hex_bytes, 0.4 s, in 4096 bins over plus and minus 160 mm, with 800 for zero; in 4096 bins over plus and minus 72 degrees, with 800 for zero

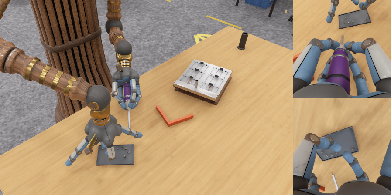R -153 820 584, -1 100 0, -46 -1 89, 13, tips 0 -16 163, 146 0 157, 0 16 163, -144 0 160. L -80 788 804, 10 51 -85, -83 -43 -35, 19, tips 0 20 177, 21 0 177, 0 -19 177, -17 0 177. Base. Camera 1630, 0 68 74, 100 0 0

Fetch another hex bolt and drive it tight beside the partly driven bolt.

5627788528018058EBEFC800800800800800800800800800800800800AAA52D5D3884729810F9F8008008008007F4800800800800800800800800800800
